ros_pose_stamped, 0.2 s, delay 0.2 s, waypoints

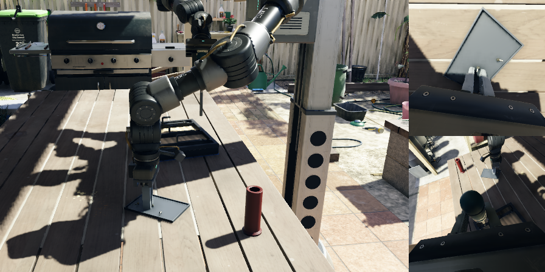R 324 129 300, 3 77 -64, 100 -3 0, 36. L 488 522 15, 0 0 -100, 13 99 0, 13. Base. Camera 408 1458 543, -7 -94 -34, -100 7 2
right_pose: {position: {x: 0.3236, y: 0.1290, z: 0.3003}, orientation: {x: -0.651, y: -0.630, z: -0.306, w: 0.293}}
right_gripper: {position: 0.0361}
left_pose: {position: {x: 0.4876, y: 0.5221, z: 0.0150}, orientation: {x: 0.064, y: 0.998, z: 0.001, w: 0.002}}
left_gripper: {position: 0.0130}
base: {forward: 0.0000, left: 0.0000, turn_left: 0.000}

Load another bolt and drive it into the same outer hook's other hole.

right_pose: {position: {x: 0.3238, y: 0.1290, z: 0.3009}, orientation: {x: -0.651, y: -0.630, z: -0.306, w: 0.293}}
right_gripper: {position: 0.0265}
left_pose: {position: {x: 0.4875, y: 0.5218, z: 0.0141}, orientation: {x: 0.064, y: 0.998, z: 0.002, w: 0.002}}
left_gripper: {position: 0.0071}
base: {forward: 0.0002, left: 0.0001, turn_left: -0.001}
